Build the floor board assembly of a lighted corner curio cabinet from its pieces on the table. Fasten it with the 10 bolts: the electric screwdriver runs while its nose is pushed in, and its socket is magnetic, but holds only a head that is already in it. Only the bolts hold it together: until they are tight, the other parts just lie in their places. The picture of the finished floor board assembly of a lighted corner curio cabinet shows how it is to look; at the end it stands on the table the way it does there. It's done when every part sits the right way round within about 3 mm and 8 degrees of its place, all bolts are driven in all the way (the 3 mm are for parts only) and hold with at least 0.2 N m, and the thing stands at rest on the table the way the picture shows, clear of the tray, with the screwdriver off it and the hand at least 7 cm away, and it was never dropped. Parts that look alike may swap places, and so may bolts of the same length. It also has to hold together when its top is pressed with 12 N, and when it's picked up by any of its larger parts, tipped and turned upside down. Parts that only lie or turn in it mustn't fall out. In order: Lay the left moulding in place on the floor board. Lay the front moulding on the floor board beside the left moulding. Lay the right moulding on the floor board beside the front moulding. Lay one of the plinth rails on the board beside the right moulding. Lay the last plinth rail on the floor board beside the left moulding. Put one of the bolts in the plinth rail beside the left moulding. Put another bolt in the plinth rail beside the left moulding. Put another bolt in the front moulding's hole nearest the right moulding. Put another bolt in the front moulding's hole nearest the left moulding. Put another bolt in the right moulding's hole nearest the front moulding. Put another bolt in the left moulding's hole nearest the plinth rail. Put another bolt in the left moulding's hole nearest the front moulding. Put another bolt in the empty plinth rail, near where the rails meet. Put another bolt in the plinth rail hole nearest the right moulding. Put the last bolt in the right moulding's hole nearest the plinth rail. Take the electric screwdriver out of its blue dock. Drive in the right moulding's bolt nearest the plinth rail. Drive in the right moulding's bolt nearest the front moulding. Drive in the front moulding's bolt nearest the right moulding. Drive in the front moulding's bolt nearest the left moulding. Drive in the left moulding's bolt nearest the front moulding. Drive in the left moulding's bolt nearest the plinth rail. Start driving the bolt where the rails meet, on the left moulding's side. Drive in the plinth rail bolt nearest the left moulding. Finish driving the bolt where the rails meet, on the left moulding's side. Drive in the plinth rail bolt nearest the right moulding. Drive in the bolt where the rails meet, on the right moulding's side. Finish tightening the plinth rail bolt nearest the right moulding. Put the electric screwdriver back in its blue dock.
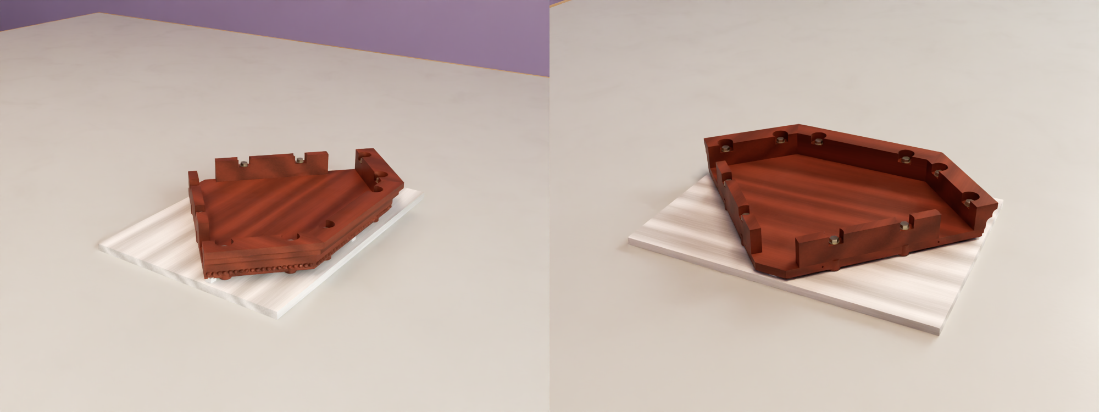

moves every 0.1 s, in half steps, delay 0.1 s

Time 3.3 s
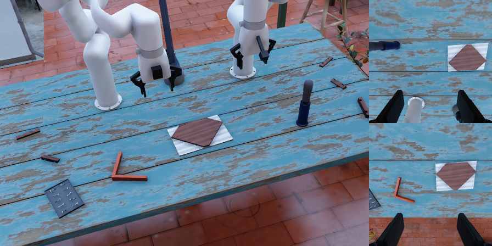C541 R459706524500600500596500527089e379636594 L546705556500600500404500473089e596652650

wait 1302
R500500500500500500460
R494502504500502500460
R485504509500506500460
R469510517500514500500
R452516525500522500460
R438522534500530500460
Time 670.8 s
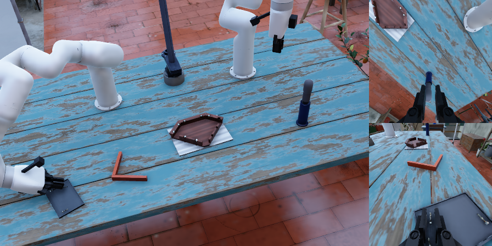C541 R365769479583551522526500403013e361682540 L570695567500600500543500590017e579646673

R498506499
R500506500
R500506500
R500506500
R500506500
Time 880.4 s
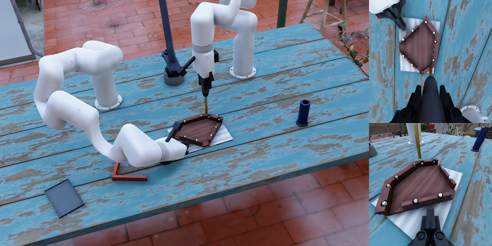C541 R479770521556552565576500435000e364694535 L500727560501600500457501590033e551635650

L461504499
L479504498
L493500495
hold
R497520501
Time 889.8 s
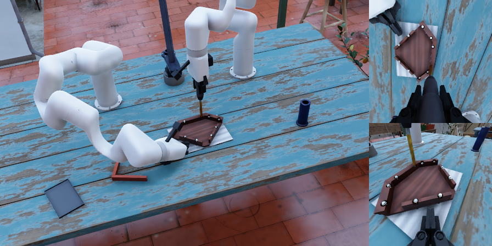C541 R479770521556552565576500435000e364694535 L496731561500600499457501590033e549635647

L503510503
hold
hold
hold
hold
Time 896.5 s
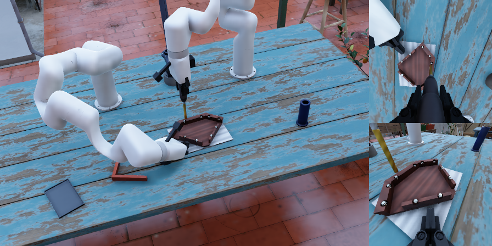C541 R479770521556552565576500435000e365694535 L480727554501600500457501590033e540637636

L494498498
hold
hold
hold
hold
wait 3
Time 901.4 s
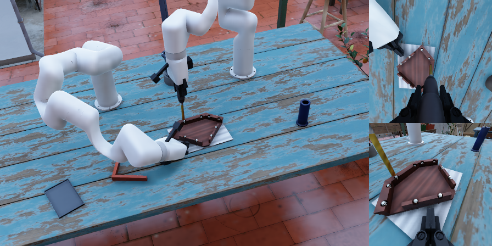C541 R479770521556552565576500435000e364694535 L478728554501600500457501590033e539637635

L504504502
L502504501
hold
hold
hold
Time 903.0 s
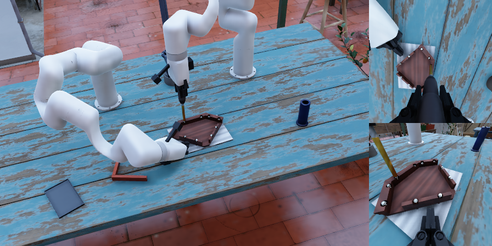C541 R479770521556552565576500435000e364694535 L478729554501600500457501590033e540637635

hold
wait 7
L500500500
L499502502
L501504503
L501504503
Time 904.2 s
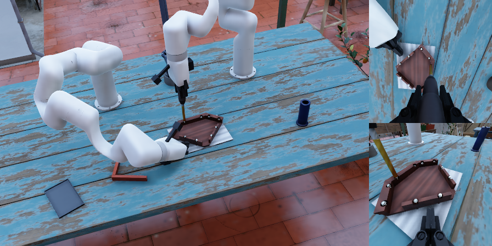C541 R479770521556552565576500435000e364694535 L478730554501600500457501590033e540637635

L501502503
L501504503
L501506503
L501510503
hold
L501512503
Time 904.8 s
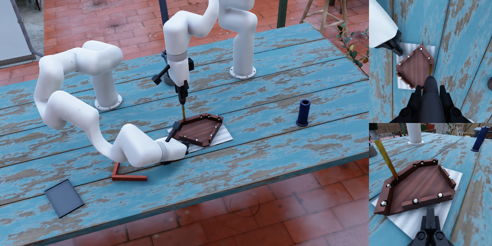C541 R479770521556552565576500435000e364694535 L478730555501600499457501590033e540637635

hold
hold
hold
hold
hold
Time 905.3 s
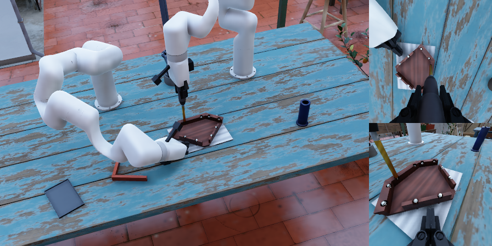C541 R479770521556552565576500435000e364694535 L478731554501600499457501590033e540637635

hold
hold
hold
hold
hold
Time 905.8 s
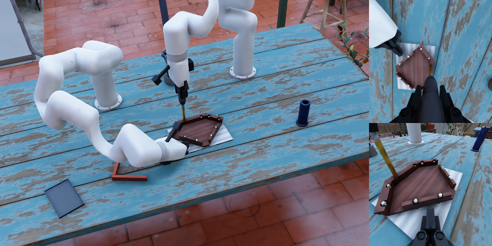C541 R479770521556552565576500435000e364694535 L478731555501600499457502590033e540637635

hold
L503510503
hold
hold
L501510503
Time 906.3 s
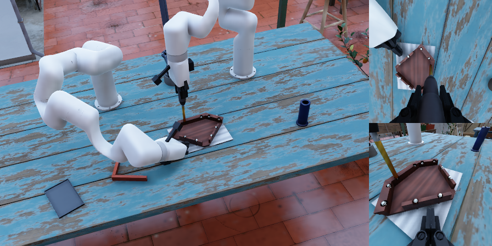C541 R479770521556552565576500435000e364694535 L478731555501600499457501590033e540637635

L501512503
hold
hold
hold
hold
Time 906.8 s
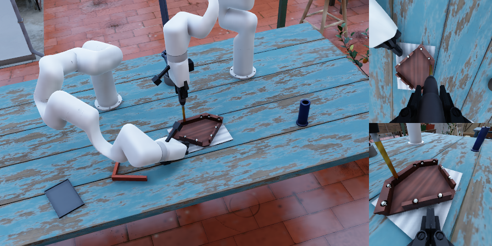C541 R479770521556552565576500435000e364694535 L478731554501600499457501590033e540637635

hold
hold
hold
hold
L503510503
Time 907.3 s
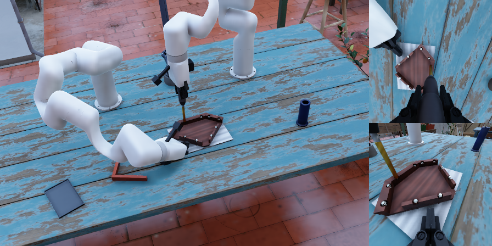C541 R479770521556552565576500435000e364694535 L478731554501600499457501590033e540637635

hold
L501510503
L502510501
hold
L503510503
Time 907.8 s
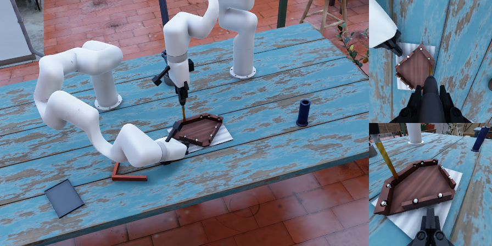C541 R479770521556552565576500435000e364694535 L478732554501600499457501590033e539637635

hold
hold
L501510503
hold
hold
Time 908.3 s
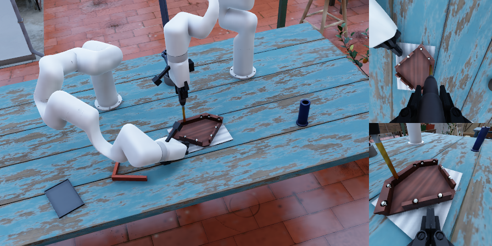C541 R479770521556552565576500435000e364694535 L478732554501600499457501590033e540637635

hold
hold
L501510503
hold
hold
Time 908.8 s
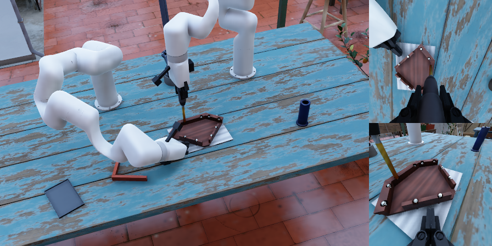C541 R479770521556552565576500435000e364694535 L478732554501600499457501590033e539637635

L503510503
hold
hold
hold
L501510503
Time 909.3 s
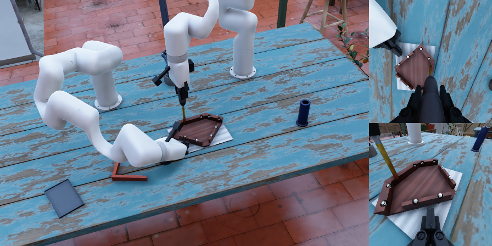C541 R479770521556552565576500435000e364694535 L478732554501600499457501590033e539637635

hold
hold
hold
L501512503
hold
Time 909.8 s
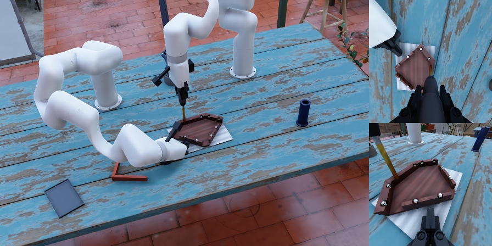C541 R479770521556552565576500435000e364694535 L478732554501600499457501590033e539637635

hold
hold
L503510503
hold
hold
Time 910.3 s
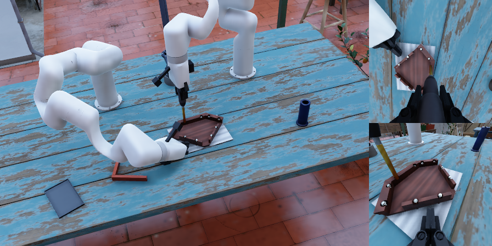C541 R479770521556552565576500435000e364694535 L478732554501600499457501590033e539637635

L501510503
hold
hold
hold
hold
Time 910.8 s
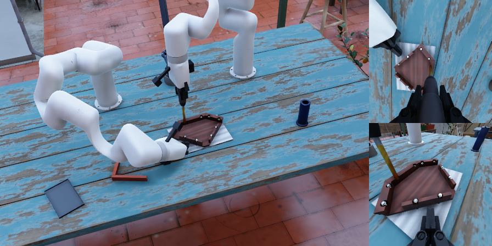C541 R479770521556552565576500435000e364694535 L478732554501600499457501590033e539637635

hold
hold
hold
hold
hold
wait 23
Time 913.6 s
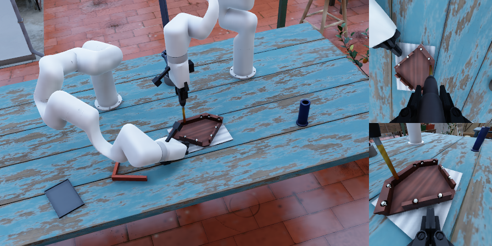C541 R479770521556552565576500435000e364694535 L478732554501600499457501590033e539637635

hold
hold
hold
hold
hold
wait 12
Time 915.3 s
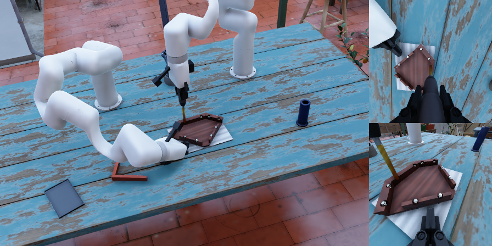C541 R479770521556552565576500435000e364694535 L478732554501600499457501590033e539637635

hold
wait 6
L501508503
L500502500
L498494499
L499488497
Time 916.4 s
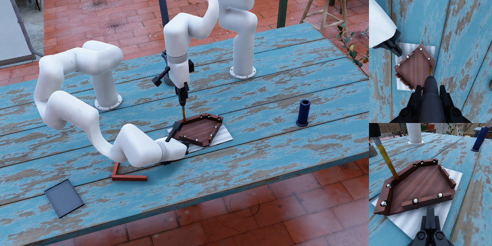C541 R479770521556552565576500435000e364694535 L478732554501600499457501590033e539637635

L500480500
L501472498
L501474498
L495484496
L483486488
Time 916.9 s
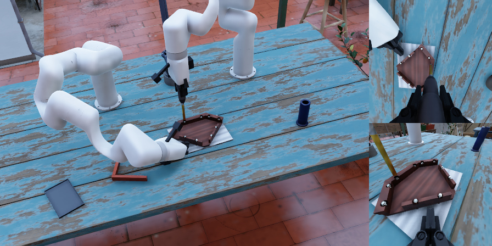C541 R479770521556552565576500435000e364694535 L478728554501600500457501590033e540637636

L472494479
L463500473
L467504475
L480504485
L491502492
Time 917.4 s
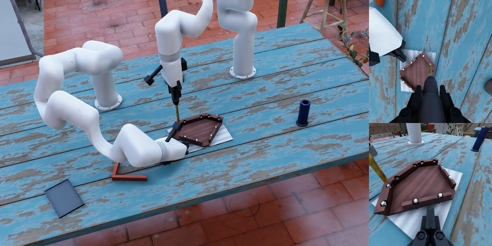C541 R479770521556552565576500435000e365694535 L472727550501600500457501590033e536638630

L497500497
hold
hold
hold
hold
L500498500
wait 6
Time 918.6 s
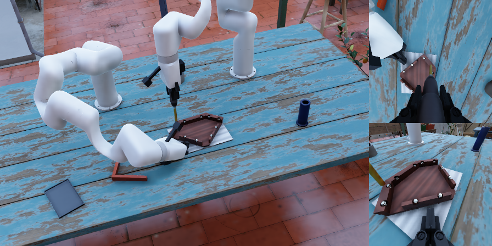C541 R479770521556552565576500435000e364694535 L470727548501600500457501590033e535639629

hold
hold
hold
hold
hold
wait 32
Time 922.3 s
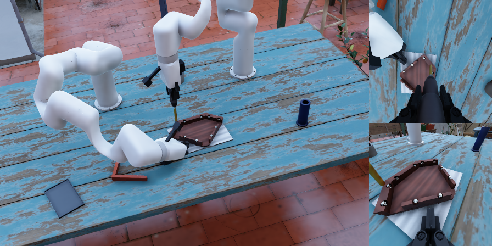C541 R479770521556552565576500435000e364694535 L470727548501600500457501590033e535639629

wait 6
L504500502
L507502503
L509506504
L507508503
L506508502
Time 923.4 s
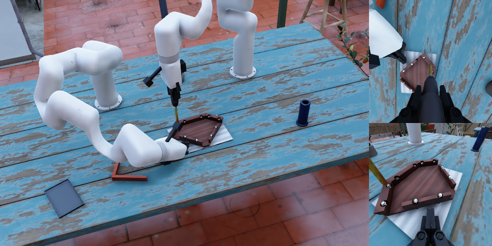C541 R479770521556552565576500435000e364694535 L471728549501600500457501590033e535639629

L502506501
hold
hold
hold
hold
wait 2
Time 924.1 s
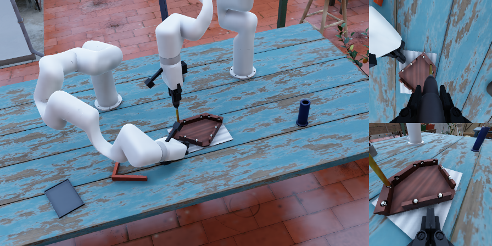C541 R479770521556552565576500435000e364694535 L472730549501600500457501590033e535639629

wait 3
L500500500
L499502502
L501504503
L501504503
L501504503
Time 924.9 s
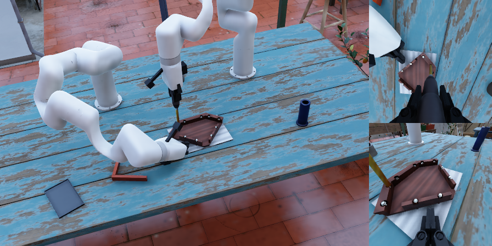C541 R479770521556552565576500435000e364694535 L472730549501600499457501590033e535639629

L501506503
L503508503
hold
L503510503
hold
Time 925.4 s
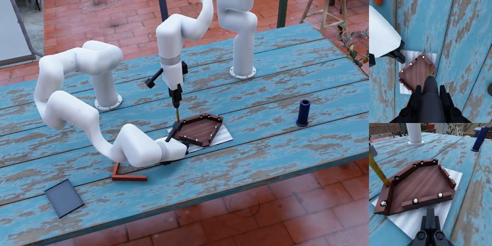C541 R479770521556552565576500435000e364694535 L472731550501600499457501590033e536638630

L501510503
hold
hold
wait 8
L501512503
hold
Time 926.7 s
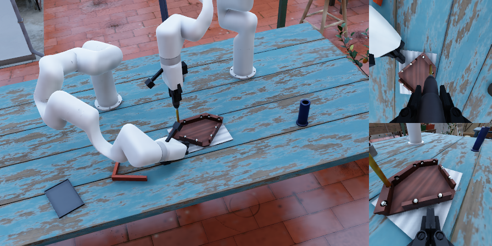C541 R479770521556552565576500435000e364694535 L472731550501600499457501590033e536638630

hold
hold
hold
L503512503
hold
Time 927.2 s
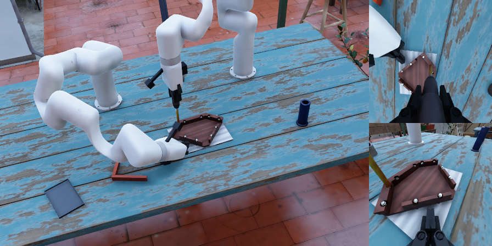C541 R479770521556552565576500435000e364694535 L472731550501600499457502590033e536638630

hold
hold
hold
hold
hold
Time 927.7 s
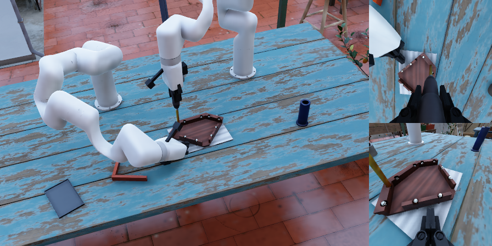C541 R479770521556552565576500435000e364694535 L472731550501600499457502590033e536638630

hold
L501512503
hold
hold
hold
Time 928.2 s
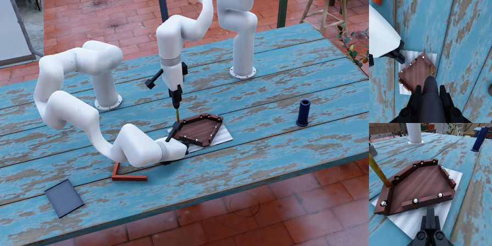C541 R479770521556552565576500435000e364694535 L472731550501600499457502590033e536638630

hold
L501512503
hold
hold
hold
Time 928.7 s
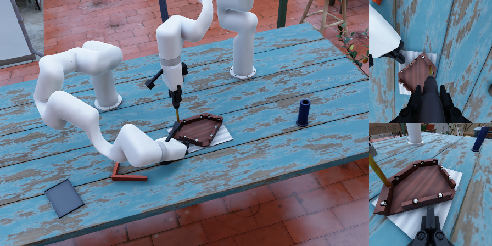C541 R479770521556552565576500435000e364694535 L472732550501600499457502590033e535639630

hold
L503512503
hold
hold
hold
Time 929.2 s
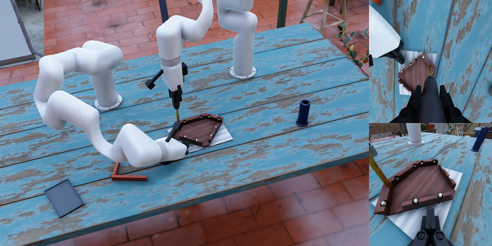C541 R479770521556552565576500435000e364694535 L472732550501600499457502590033e536638630

hold
L501512503
hold
hold
hold
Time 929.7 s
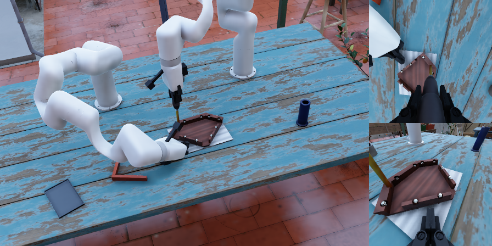C541 R479770521556552565576500435000e364694535 L472732550501600499457501590033e535639629

hold
hold
L503512503
hold
hold
